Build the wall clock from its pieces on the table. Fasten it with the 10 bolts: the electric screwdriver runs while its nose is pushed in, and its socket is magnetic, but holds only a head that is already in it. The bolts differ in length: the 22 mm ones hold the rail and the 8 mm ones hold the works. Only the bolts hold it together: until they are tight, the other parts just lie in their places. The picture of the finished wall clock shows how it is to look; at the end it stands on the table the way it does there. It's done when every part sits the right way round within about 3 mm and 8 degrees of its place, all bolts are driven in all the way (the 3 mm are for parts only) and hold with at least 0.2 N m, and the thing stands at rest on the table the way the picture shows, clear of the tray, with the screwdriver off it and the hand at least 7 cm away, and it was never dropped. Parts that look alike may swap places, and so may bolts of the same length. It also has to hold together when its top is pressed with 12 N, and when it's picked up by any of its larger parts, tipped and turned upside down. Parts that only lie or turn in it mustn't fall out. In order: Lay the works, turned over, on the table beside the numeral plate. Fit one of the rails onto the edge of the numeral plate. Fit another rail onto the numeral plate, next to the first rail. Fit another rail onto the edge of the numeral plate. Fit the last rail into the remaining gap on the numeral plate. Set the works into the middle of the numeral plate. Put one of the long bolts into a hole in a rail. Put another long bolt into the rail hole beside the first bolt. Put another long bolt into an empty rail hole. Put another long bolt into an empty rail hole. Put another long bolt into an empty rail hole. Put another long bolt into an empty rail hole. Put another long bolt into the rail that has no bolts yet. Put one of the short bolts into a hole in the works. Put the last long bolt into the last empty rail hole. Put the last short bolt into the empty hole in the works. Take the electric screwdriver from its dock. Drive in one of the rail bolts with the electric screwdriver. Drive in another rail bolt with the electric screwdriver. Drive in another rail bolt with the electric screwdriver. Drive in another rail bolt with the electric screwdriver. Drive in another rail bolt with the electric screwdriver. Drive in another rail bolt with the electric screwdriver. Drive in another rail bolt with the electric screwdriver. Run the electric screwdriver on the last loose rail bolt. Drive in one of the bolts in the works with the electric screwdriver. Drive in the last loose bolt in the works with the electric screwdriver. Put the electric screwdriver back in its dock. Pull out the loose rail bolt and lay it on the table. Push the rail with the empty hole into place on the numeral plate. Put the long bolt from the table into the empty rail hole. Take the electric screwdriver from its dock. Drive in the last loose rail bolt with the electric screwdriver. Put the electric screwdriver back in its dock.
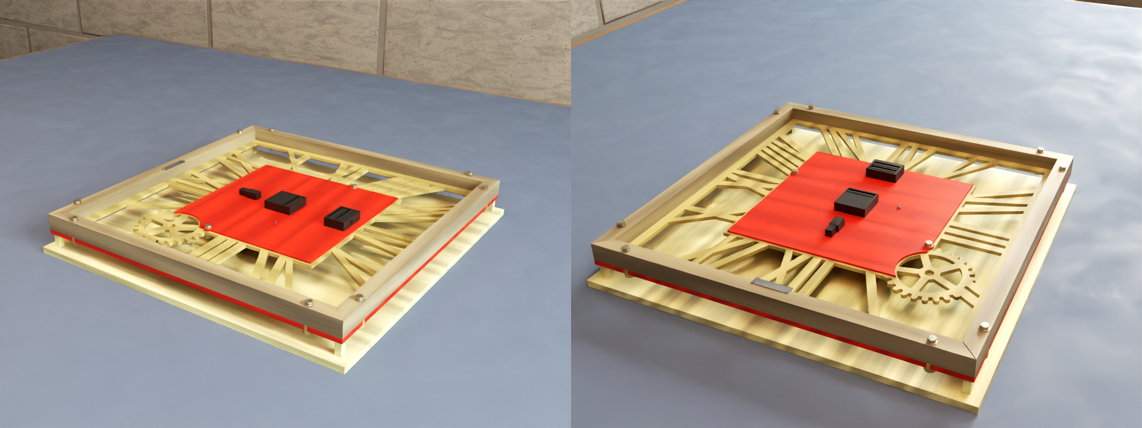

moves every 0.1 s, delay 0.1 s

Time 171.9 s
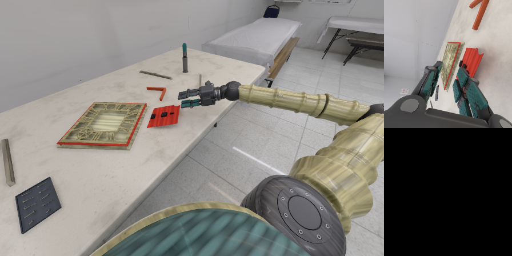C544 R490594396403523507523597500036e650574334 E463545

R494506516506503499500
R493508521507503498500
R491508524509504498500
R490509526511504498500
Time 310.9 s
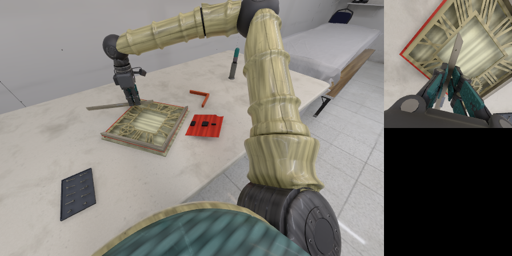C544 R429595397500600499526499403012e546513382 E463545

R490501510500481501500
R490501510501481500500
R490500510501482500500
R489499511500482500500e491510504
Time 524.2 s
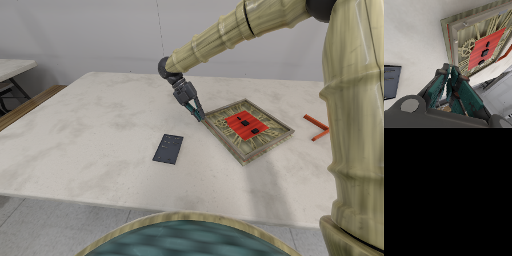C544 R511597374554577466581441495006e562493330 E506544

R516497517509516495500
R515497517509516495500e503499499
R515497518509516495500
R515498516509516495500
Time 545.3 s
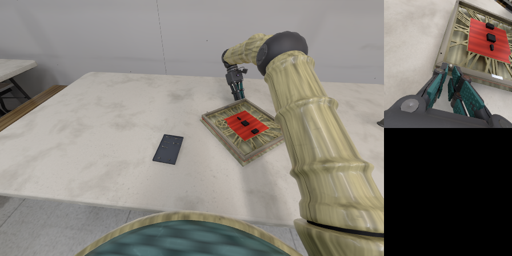C544 R571609432528577443411497454012e558528350 E506544

R498461497500498502500
R490463491498492505500
R479478482495482510500
R472491477493475513500
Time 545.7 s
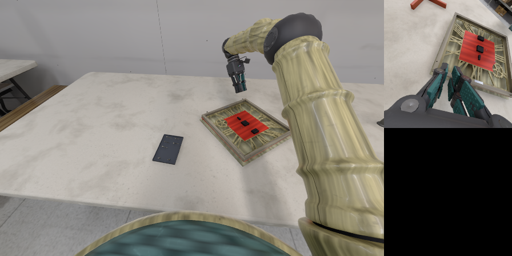C544 R566596428529578444419489442012e558516345 E506544

R471496476492473514500
R470498475492473514500
R470499475491473514500
R470498474491473514500e506480487
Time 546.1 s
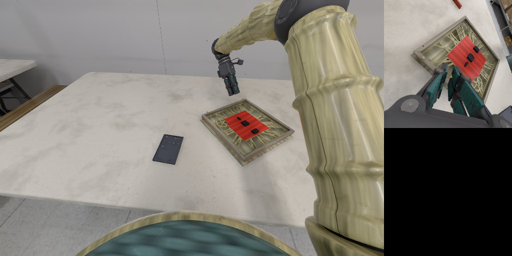C544 R553595417535578448454467418012e557504338 E506544

R470498474490473514500
R471498474490473513500
R469497475490473513500
R469497475489473512500
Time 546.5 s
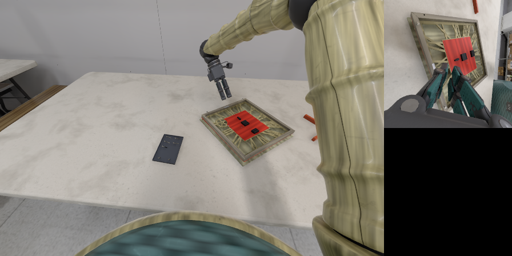C544 R540594406540579453498449414012e559496333 E506544

R471498475488473512500
R470500475488473511500
R468500475488473511500
R469500476487474511500e503500500
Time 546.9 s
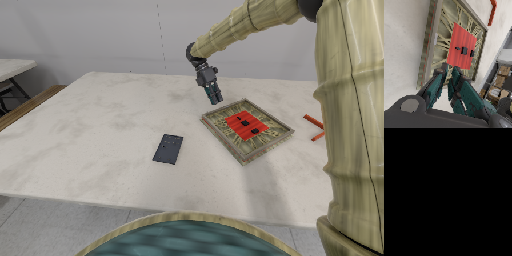C544 R526593395546578458541439432012e559493331 E506544

R471499476486474510500
R473500476486473510500
R471499474486473510500
R470499473486474509500
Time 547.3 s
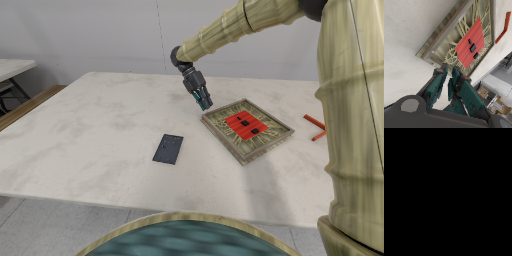C544 R514593385551577462571438468012e559493331 E506544

R469500473485474508500e498506505
R469500473484474508500
R469500474484474508500
R470499474484474508500e485501500
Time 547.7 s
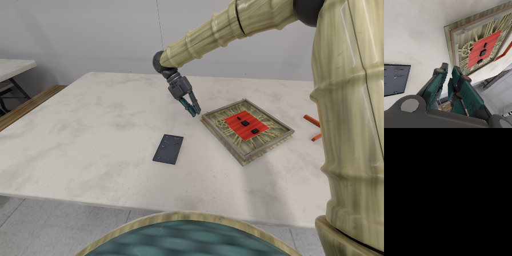C544 R500593373556576466583445513012e557496333 E506544

R471499474484474507500e479495496
R472498473483474506500
R472498474482474506500
R472499474482475506500
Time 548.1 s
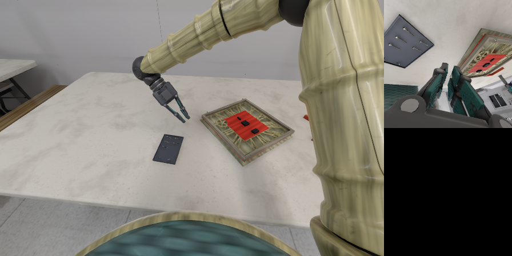C544 R488592362561574471573462557012e550496333 E506544

R470499474482475506500
R469499475482475505500
R471501478482476504500
R475504481484479503500
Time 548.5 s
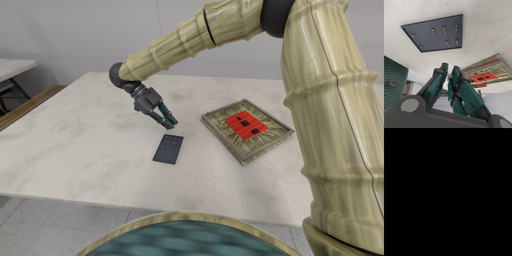C544 R475592352565572475547487587012e543502337 E506544

R482507485487484503500
R489509490492491502500
R495509496497497501500
R498513499499499500500
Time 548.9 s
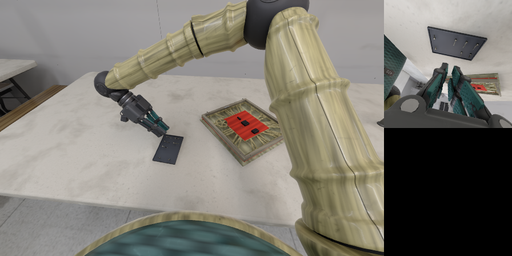C544 R469595348567571477533500595012e539507339 E506544

R500522501
R501526501
R500524500
R500516500e499511506
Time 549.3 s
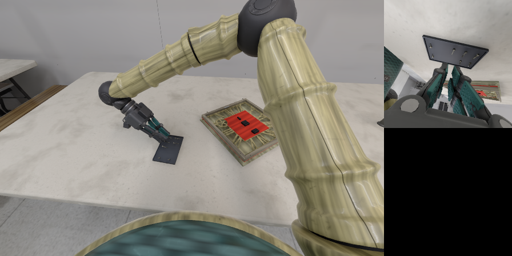C544 R469605348567570477532500595012e537512342 E506544

R500507500
hold
hold
R500500500
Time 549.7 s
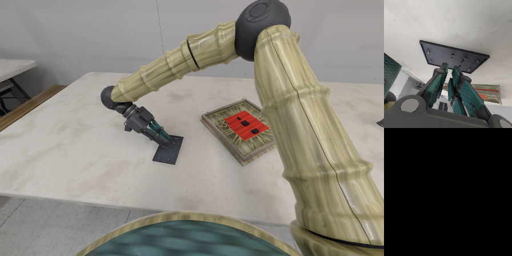C544 R469607348567570477532500595012e537514343 E506544

hold
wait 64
R500501500
R500507500
R500512500
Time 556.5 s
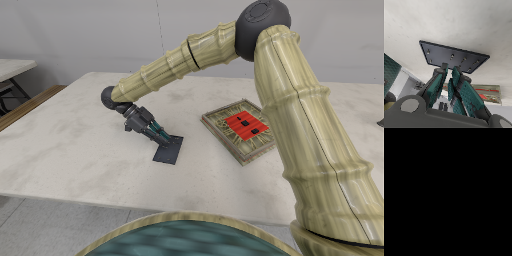C544 R469608348567570477532500595012e537515343 E506544

R500513500
R500510500
R500507499
R500505499
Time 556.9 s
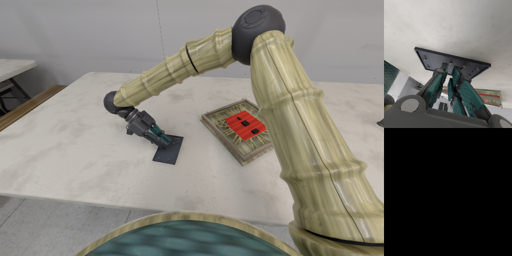C544 R469613348567570477532500595012e536517344 E506544

hold
hold
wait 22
R500500500500500500488
hold
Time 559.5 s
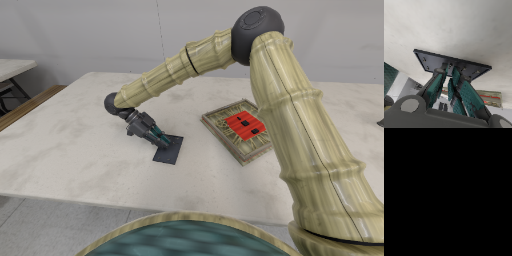C544 R469614348567570477532500595012e536517344 E506544

hold
hold
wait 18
R499499500
R500491500
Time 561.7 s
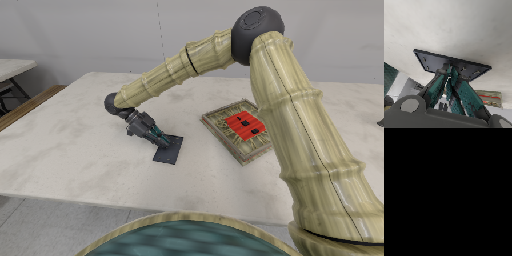C544 R469614348567570477532500595006e536517344 E506544

R500480501501500500500
R503470503504504500500
R506467505507508500500
R511476508509511501500e518480491
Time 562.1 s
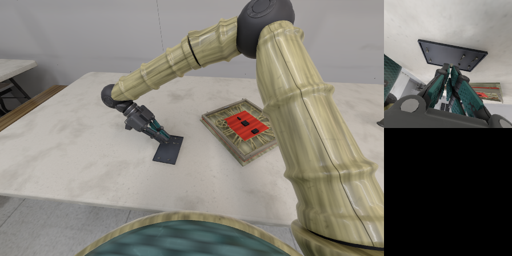C544 R470603349566572477538495592006e539509340 E506544

R514489509511513501500
R516496511511515500500
R516498510512515500500
R515499510512515500500
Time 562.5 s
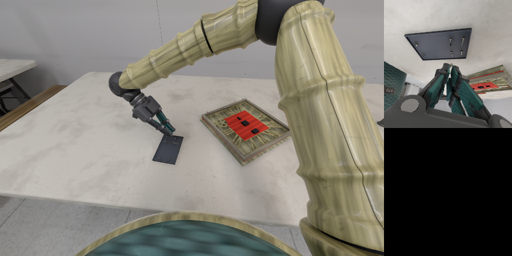C544 R477599353561576476556480580006e546503337 E506544

R514499510511516500500
R514499511511516501500
R514499510511516501500
R514498509511516500500
